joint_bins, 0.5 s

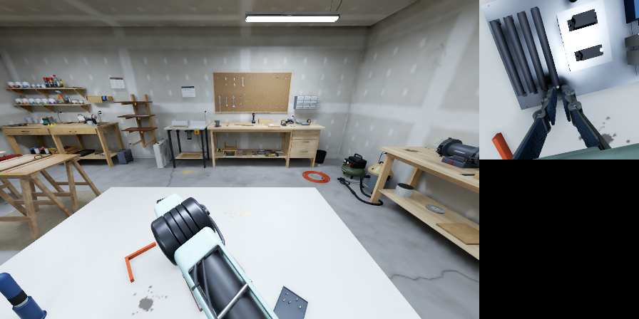R joints -50 58 -18 66 15 58 83, 522 397 47, 3 -4 -100, -78 -63 0, 13. Torso joints 304. Base. Camera 13 135 719, 93 0 -37, 0 -100 0

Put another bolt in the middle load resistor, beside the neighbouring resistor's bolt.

146 89 138 176 141 114 103 52 128 128 128 128
